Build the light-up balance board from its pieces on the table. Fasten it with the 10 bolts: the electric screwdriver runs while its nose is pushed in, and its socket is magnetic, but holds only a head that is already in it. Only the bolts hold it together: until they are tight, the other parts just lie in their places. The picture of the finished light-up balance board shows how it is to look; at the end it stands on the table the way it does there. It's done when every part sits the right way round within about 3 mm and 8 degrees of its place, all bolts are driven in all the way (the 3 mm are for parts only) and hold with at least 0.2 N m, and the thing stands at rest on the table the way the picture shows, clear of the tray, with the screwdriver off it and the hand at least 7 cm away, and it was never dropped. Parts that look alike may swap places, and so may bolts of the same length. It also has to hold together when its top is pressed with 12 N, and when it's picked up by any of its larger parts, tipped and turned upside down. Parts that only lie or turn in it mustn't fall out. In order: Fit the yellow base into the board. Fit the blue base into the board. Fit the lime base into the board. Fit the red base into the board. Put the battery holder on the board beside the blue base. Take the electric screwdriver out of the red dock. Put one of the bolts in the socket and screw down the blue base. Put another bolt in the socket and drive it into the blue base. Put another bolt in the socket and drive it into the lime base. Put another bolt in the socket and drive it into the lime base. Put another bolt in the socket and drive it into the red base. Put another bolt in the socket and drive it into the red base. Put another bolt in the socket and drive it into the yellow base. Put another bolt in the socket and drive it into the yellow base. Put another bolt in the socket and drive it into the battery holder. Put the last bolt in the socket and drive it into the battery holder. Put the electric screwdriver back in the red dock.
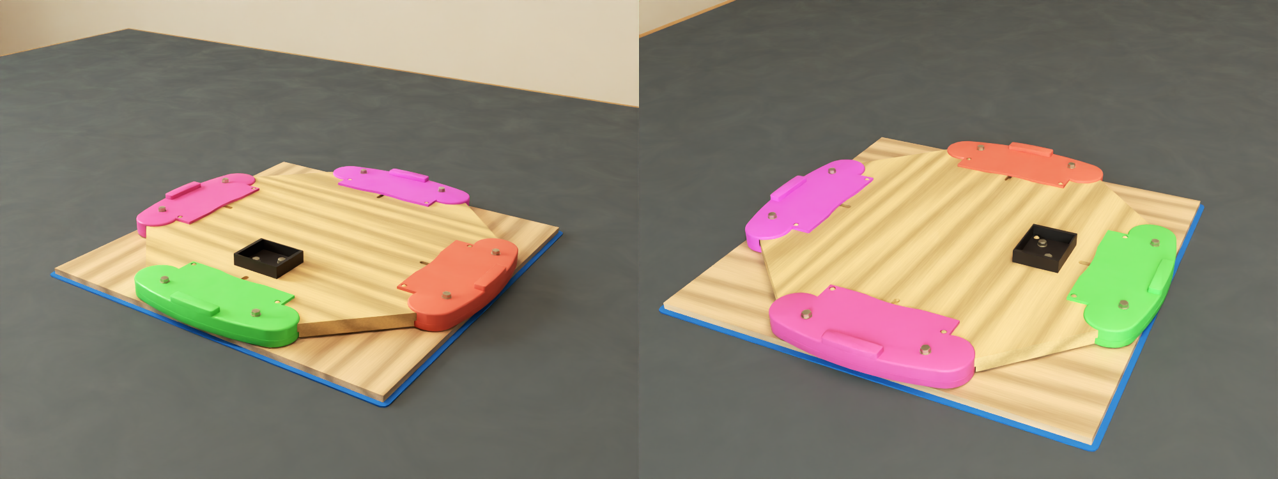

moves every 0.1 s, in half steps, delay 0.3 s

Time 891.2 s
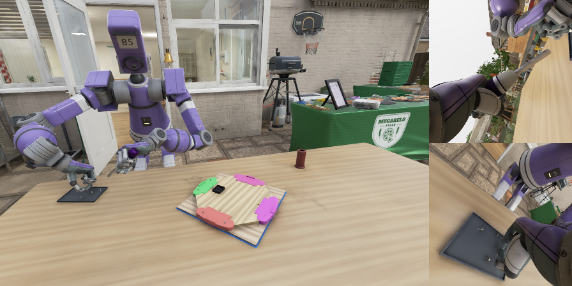C521 R370608415531590470529521593000t518538606i519551608m507544566r490542559e300549461 L418580395512553416568557546000t535437602i520464570m506465569r491468563e475591497

R483496506480516480500 L437520502502502501500e449506498
L452528508
R497500501495502496500 L467526509r499489490
L476520508m500490488
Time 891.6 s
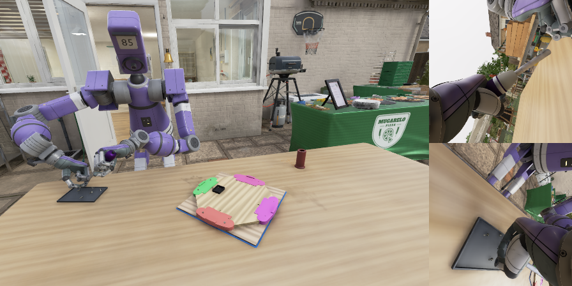C521 R364605415542573445550532581000t518538606i519551608m507544566r490542559e288543475 L401582393512554416568556546000t535437602i520464570m505465569r490468563e461594494

L485510505
L492506504
Li502492488
Lm501490488
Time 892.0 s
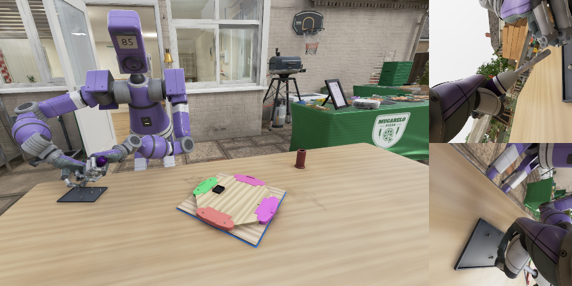C521 R364605416543569442553533578000t518538606i519551608m507544566r490542559e287542476 L394586394512554416569556546000t535437602i520464570m505465569r491468563e456595496

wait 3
Rt500502499
hold
Li501492488
Lr500488490
Lm500490488
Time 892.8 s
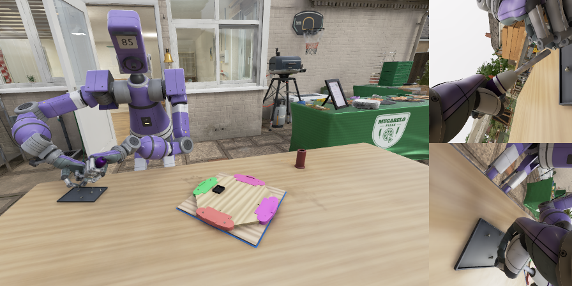C521 R364605416543569442553533578000t518538606i519551608m507544566r490542559e287542476 L393587394512554416569556546000t535437602i520464570m506465569r491468563e455596496

hold
Ri501496498
Li501492487
hold
Lm499490488r499488491
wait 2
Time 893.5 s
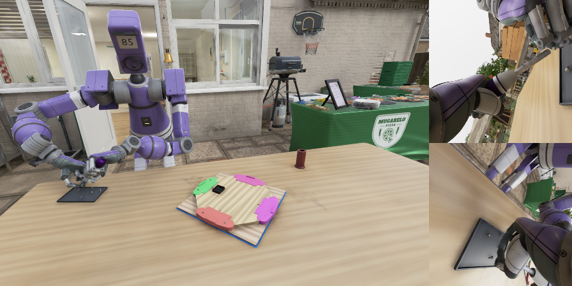C521 R364605416543569442553533578000t518538606i520550608m507544566r490542559e287542476 L393587394512554416569556546000t535437602i520464570m506465569r491468563e455596496

Lr498489490
hold
hold
hold
hold
Lm500490488
hold
hold
hold
Lm501490488
hold
hold
Lr500488490
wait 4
Lm500490488
hold
Lr498488491
hold
hold
Lm499490488
hold
Lr499489490
hold
